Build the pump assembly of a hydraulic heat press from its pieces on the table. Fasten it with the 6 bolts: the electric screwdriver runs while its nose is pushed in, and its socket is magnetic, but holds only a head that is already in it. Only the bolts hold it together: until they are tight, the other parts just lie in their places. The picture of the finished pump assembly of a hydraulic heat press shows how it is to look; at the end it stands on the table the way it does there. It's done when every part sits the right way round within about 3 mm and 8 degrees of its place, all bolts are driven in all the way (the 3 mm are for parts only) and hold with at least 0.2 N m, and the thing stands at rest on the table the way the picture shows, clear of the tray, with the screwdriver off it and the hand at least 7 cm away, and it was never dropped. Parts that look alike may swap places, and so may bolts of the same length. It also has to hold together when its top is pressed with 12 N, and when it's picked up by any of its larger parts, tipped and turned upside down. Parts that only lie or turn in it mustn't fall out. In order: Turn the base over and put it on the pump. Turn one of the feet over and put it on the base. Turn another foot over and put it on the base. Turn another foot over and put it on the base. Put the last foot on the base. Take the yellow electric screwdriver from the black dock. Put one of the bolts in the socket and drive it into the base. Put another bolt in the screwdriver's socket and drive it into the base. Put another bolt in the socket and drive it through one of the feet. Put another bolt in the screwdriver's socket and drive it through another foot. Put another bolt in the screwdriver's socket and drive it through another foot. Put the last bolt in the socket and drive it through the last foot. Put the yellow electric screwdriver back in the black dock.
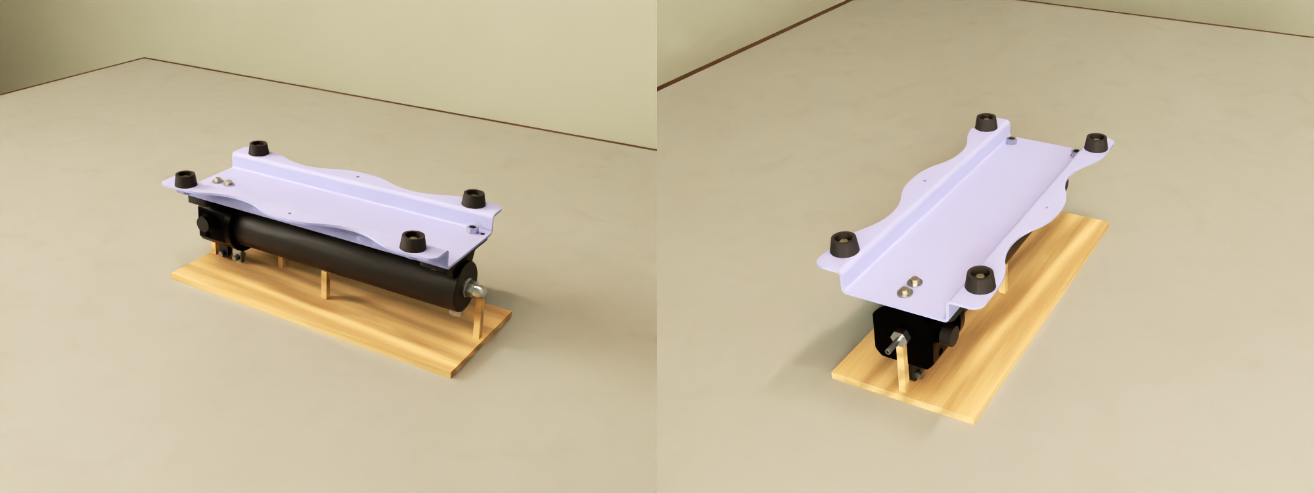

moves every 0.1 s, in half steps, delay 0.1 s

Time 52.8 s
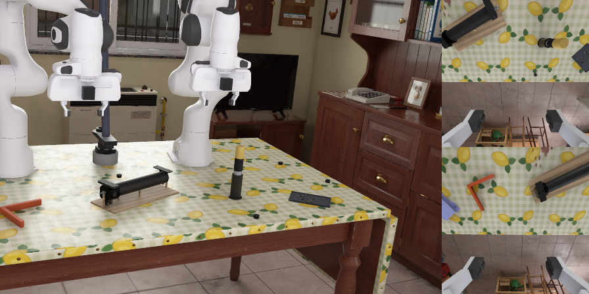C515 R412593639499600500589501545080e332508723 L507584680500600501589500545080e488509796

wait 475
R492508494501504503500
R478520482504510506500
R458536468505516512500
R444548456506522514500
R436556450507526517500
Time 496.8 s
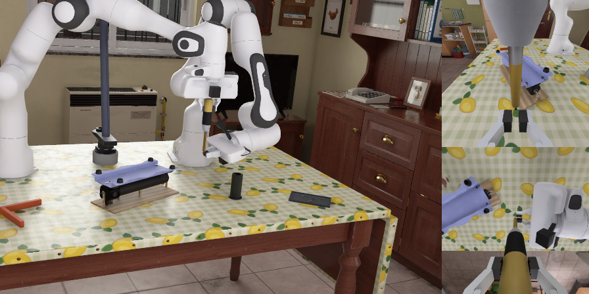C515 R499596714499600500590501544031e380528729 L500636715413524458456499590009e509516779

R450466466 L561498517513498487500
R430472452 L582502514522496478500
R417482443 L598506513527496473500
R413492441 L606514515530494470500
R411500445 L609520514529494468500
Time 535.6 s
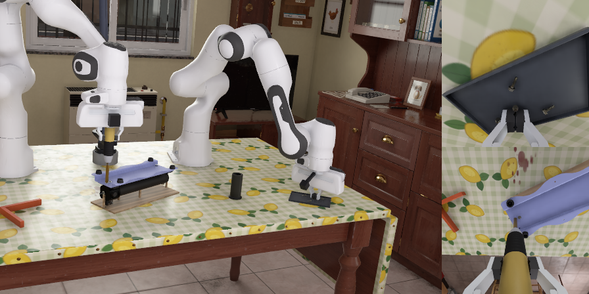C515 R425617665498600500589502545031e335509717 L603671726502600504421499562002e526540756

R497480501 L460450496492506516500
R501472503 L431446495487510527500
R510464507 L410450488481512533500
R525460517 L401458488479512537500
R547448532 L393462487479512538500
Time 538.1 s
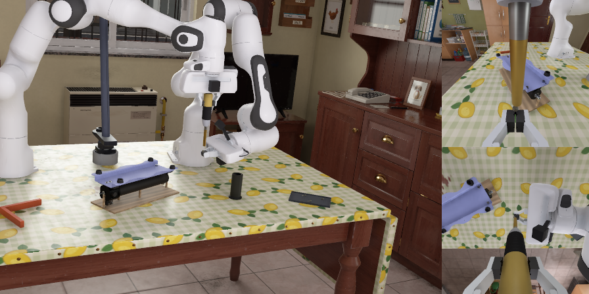C515 R498593714501600500589500545031e378527727 L497636713412520457456499590002e511517778

hold
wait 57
R500500500
R499508497
R497512496
R497514496
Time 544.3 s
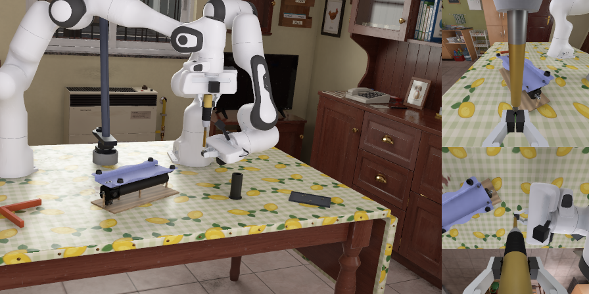C515 R498594713501600500589500545031e378527727 L497636713412520457456499590002e511517778

R497508496
hold
hold
hold
hold
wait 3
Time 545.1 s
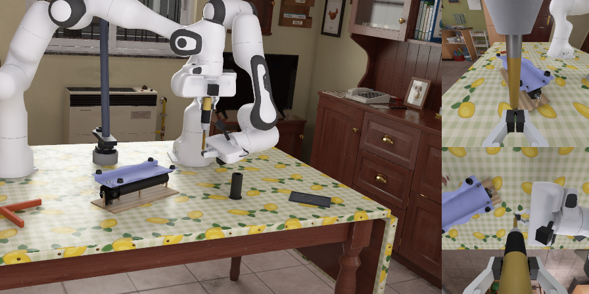C515 R498596713501600500589500545031e378527727 L497636713412520457456499590002e511517778

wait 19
R500500500
R501502503
R501508503
R499512502
R500512500
R500516500
R500516500 L500496500
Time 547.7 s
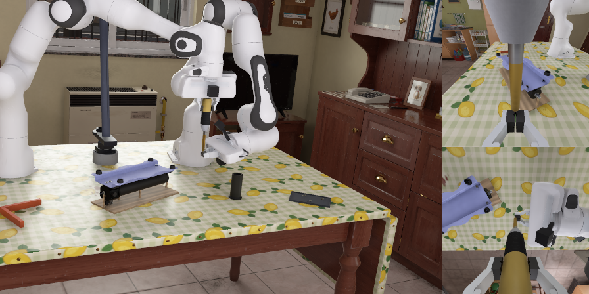C515 R498597713501600500589499545031e378527727 L498636713412521457456499590002e511517777

hold
hold
R498510499
R499508497
hold
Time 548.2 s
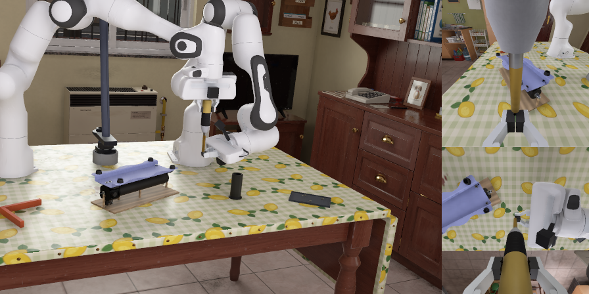C515 R498598713501600500589499545031e379527727 L498636713412521457456499590002e511517777

R498504499
R498500499
R498502499
R500510500
R500506500
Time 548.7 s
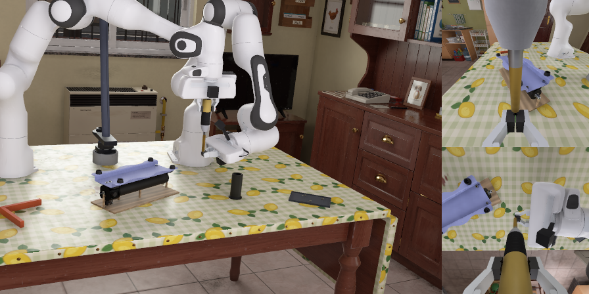C515 R498597713501600500589499545031e378527727 L498636713412521457456499590002e511517778

R500500500
R500498500
hold
hold
hold
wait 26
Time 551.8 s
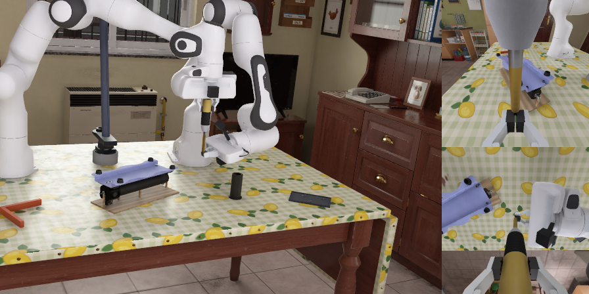C515 R498597713501600500589499545031e379527727 L498636713412521457456499590002e511517778

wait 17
L500500500500500500515
L500500500500500500508
hold
hold
hold
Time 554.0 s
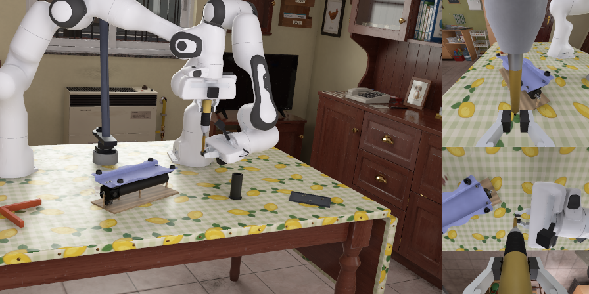C515 R498598713500600500589500545031e379527727 L498636713412520457456499590010e511517778

R500498500 L500500500500500500497
hold
L500500500500500500495
hold
L500500500500500500514
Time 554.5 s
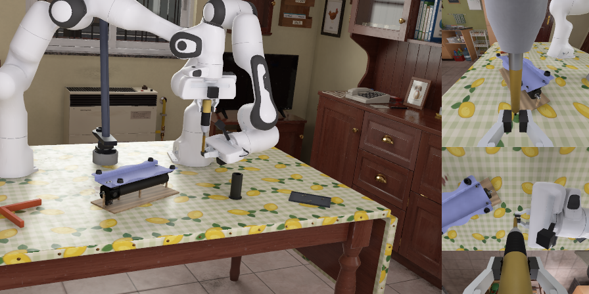C515 R498597713501600499589500545031e379527727 L497636713412520457456499590002e511517778

R500494500 L507498504500500500508
R500480500 L520496510
R493466492 L533494514501500498494
R476460477 L545496518505500494494
R454464457 L560500519511500487496
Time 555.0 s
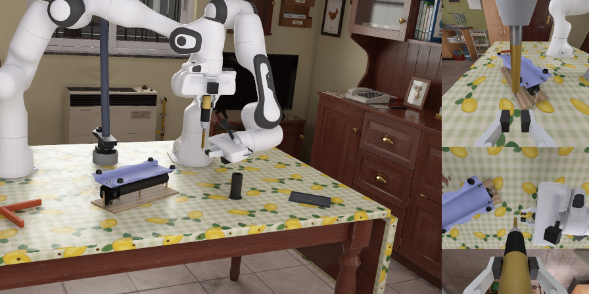C515 R496593712501600500589500545031e378526727 L502635715412522457456499590016e512517779

R437472442 L580504520519498480500
R425482431 L594510518524498474500
R420488427501500503500 L600516514526496470500
R419492424 L599518512526496470500
R419496424 L600516510524496470500
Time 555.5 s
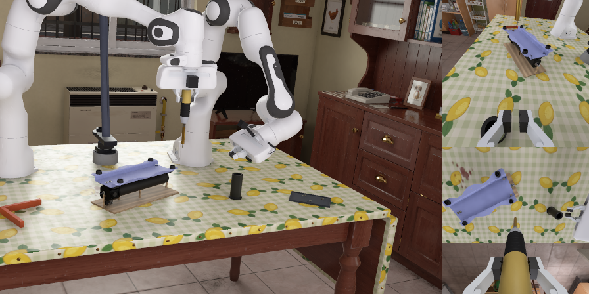C515 R478588695500600500589500545031e363517723 L525637720420547461453491588010e512515783

R418502423 L603516509524494470500
R417508425 L604518507524494470500
R418514428 L604520507525494468500
R419518430 L606520508525492468500
R421524434 L604522507522492469500
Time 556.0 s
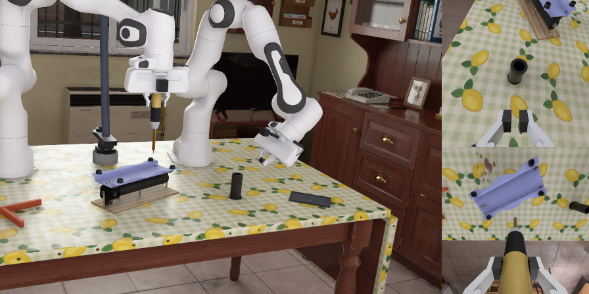C515 R456590675500600500589500545031e348511720 L553642722439574472445486582010e515517783

R423526435 L604524507522492469500
R430532438 L601528508521492466500
R440542445499502502500 L602530506521490466500
R457548461 L602532506521490468500
R479544480499500502500 L601536508521490468500
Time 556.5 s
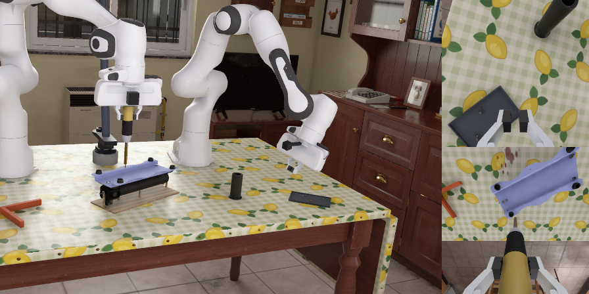C515 R438600660500600500589500545031e340510718 L580649725464592484435487575010e520521777

R496530496 L600538510520492465500
R500514500 L599542507518492464500
L593546506517490466500
L581556504516490468500
R500498500 L558556500513494473500
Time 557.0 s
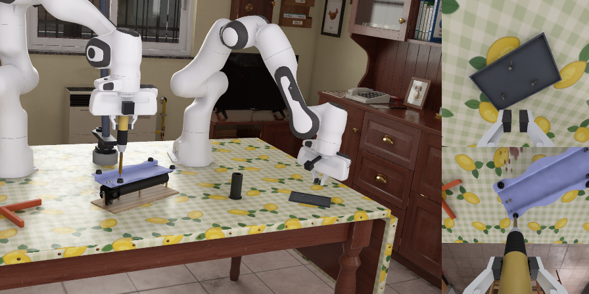C515 R437605658499600500589501545031e341510717 L606659727492600499426495567010e527531766

L531550500508496484500
L512534499
L502518501
R500498500
hold
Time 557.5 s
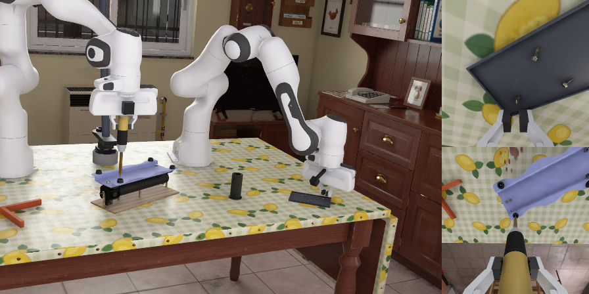C515 R437605658499600500589501545031e341510717 L613668727502600504424499565010e530540759

L498502499
hold
hold
hold
hold
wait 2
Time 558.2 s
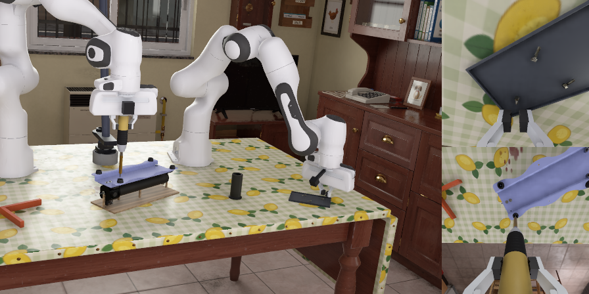C515 R437605658499600500589501545031e342510717 L612668727502600504424499565010e530540758

hold
hold
hold
hold
hold
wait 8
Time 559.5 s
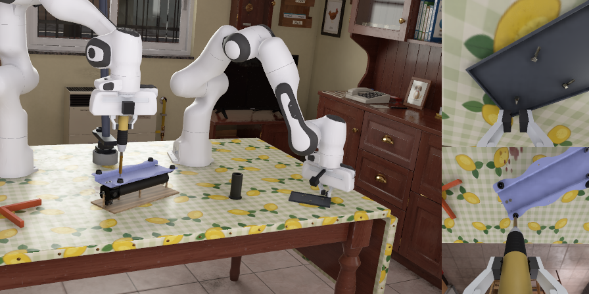C515 R437605658499600500589501545031e342510717 L612668727502600504424499565010e530540758

hold
hold
hold
hold
hold
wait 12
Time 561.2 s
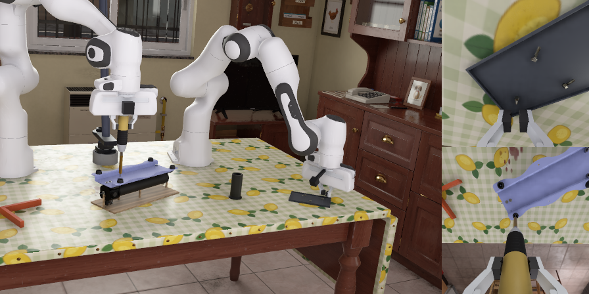C515 R437605658499600500589501545031e342510717 L612668727502600504424499565010e530540758

hold
hold
hold
hold
hold
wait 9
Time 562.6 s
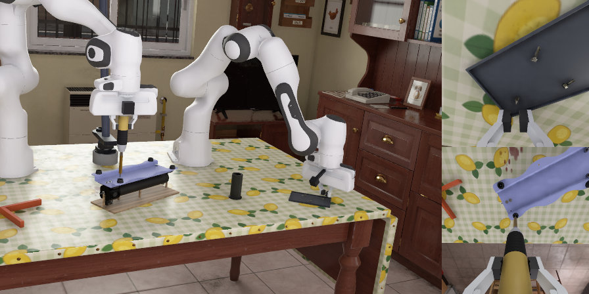C515 R437605658499600500589501545031e342510717 L612668727502600504424499565010e530540758

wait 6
R500500500
R500506500
R501512498
R501512498
R500510500
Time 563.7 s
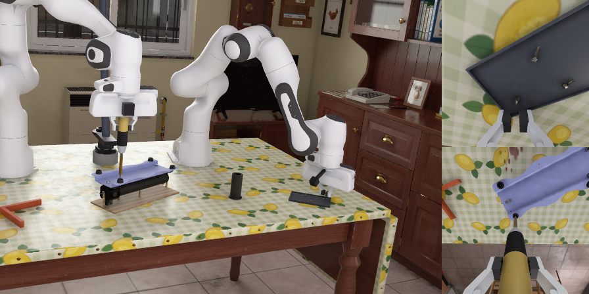C515 R437607658499600500589501545031e343510717 L612668727502600504424499565010e530540758

R500508500
hold
R501502498
hold
hold
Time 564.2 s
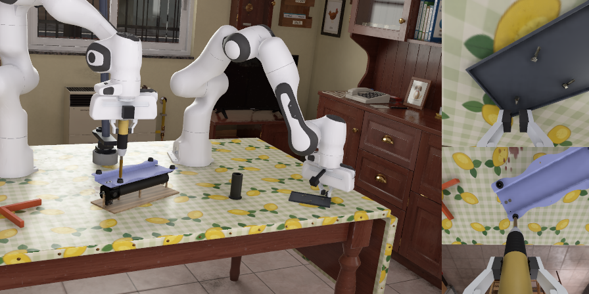C515 R437609658499600500589501545031e343510716 L612668727502600504424499565010e530540758

hold
hold
hold
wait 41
R499502502
R501504503
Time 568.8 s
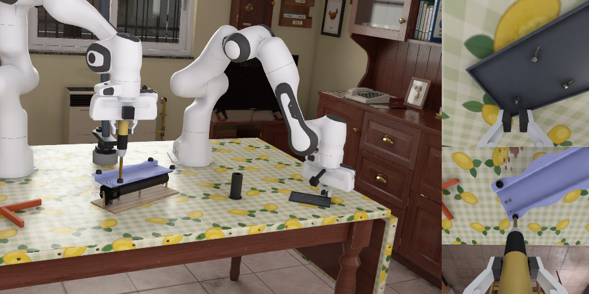C515 R437609658499600500589501545031e343510716 L612668727502600504424499565010e530540758

R501504503
R500502500
R500502500
R500500500
hold
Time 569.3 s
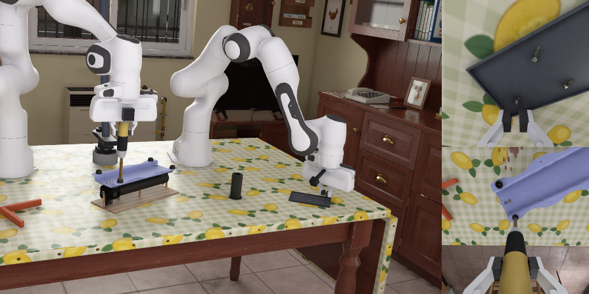C515 R437610658499600500589501545031e344510716 L612668727502600504424499565010e530540758

hold
hold
hold
hold
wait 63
R500502500
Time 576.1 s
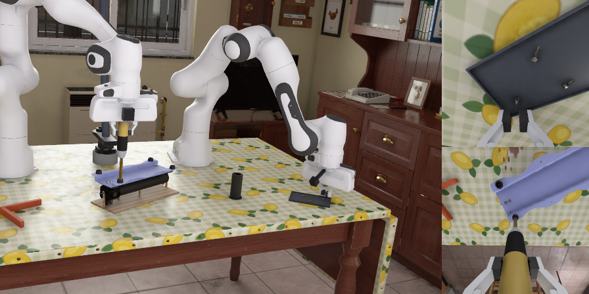C515 R437610658499600500589501545031e344510716 L612668727502600504424499565010e530540758

R500508500
R500512500
R500512500
hold
hold
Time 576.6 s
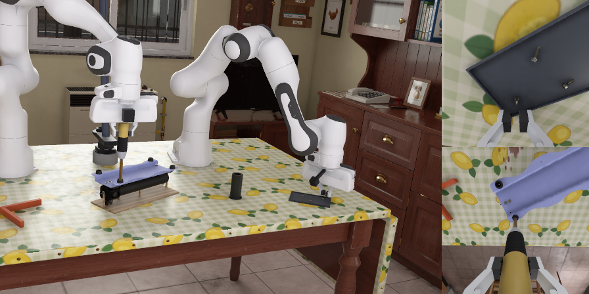C515 R437611658499600500589501545031e344511716 L612668727502600504424499565010e530540758

hold
hold
hold
R499510502
R499512502
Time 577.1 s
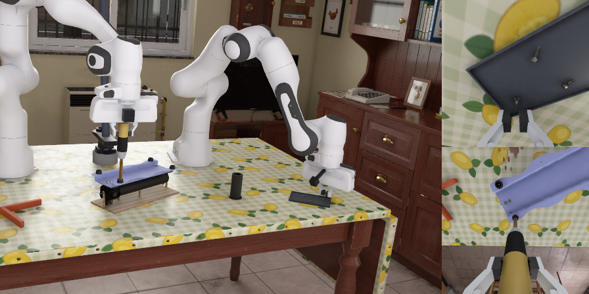C515 R437611658499600500589501545031e344511716 L612668727502600504424499565010e530540758

hold
hold
L500502500
R500512500 L497508501
L497514501
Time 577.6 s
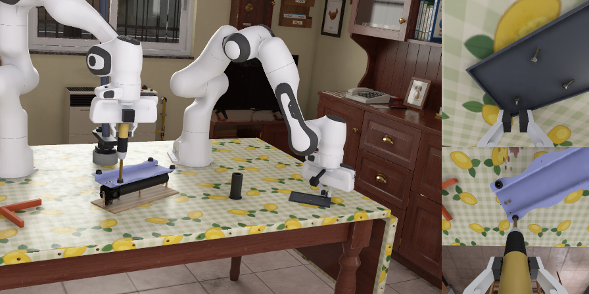C515 R437611658499600500589501545031e345511716 L612669727502600504424499565010e530540758

L497514501
L499510502
L500508500
R499512502 L500508500
L500506500
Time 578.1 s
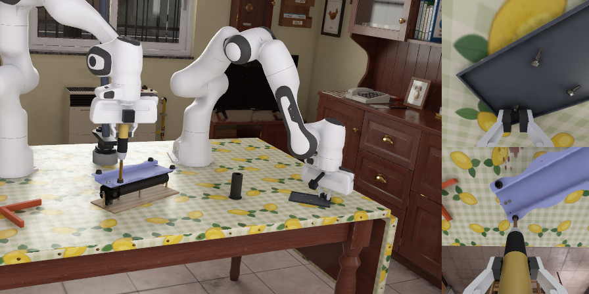C515 R437612658499600500589501545031e345511716 L612672727502600504424499565010e531542758

L499504502
hold
hold
L500502500500500500497
R497512501
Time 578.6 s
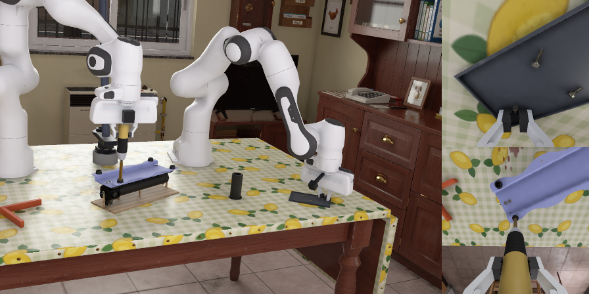C515 R437612658499600500589501545031e345511716 L612672727502600503424499565010e532542758

hold
L499502502500500500497
hold
hold
R500512500
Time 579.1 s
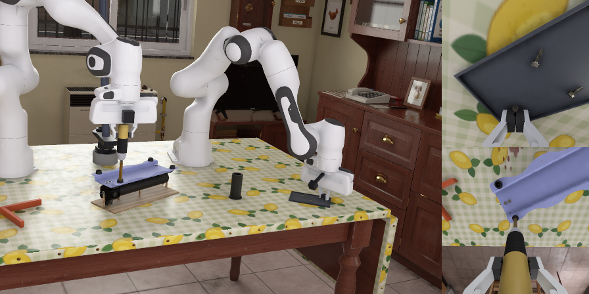C515 R437612658499600500589501545031e345511716 L612672727502600503424500565002e532542758

hold
L500502500500500500504
hold
hold
hold
